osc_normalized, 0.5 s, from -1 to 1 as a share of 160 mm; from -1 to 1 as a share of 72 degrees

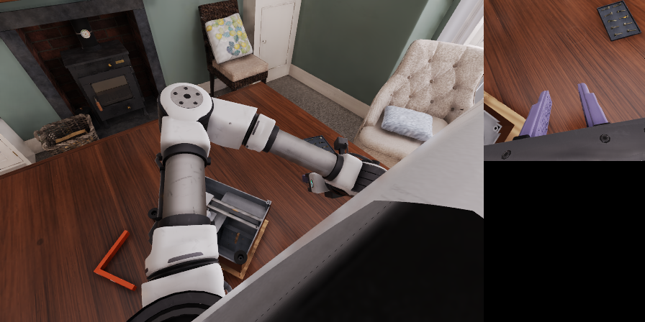R 442 -443 187, 61 -25 -75, -37 -93 1, 38. Base. Head -35 48. Camera 234 -45 700, 55 -38 -74, -57 -82 0

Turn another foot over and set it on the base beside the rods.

[-0.333, -0.204, -0.368, 0.210, 0.386, -0.141, 0.38, 0.000, 0.000, 0.000, 0.000, 0.000]
